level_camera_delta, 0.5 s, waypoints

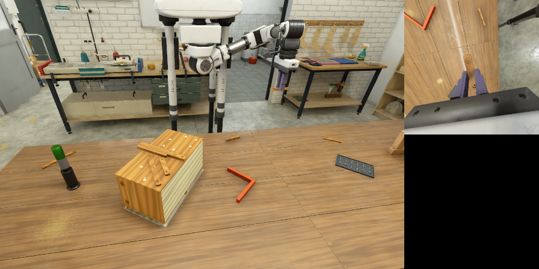R 348 295 863, 0 100 0, -20 0 98, 15. Base. Camera 1380, 1 54 84, 100 -2 0

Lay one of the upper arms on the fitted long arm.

R401455456499592502495 B500500500
